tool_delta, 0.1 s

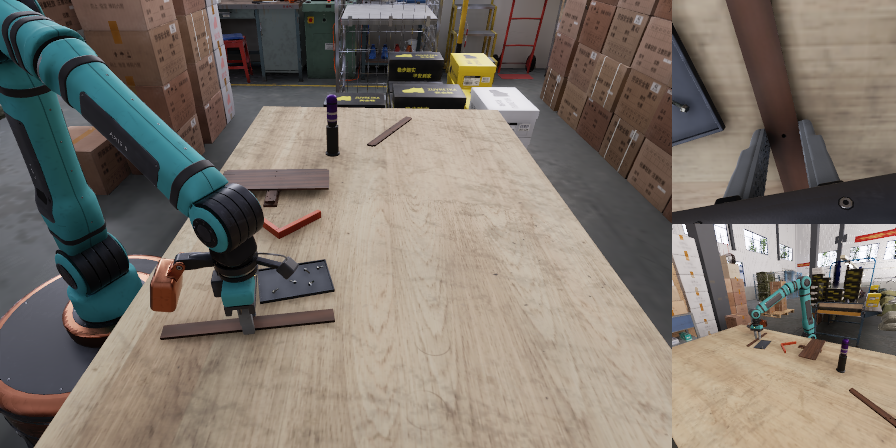R -164 557 489, 0 100 0, 12 0 -99, 28. Base. Camera 572, -1 58 82, 100 1 0

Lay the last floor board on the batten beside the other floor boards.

R501500500500500500497 B500500500
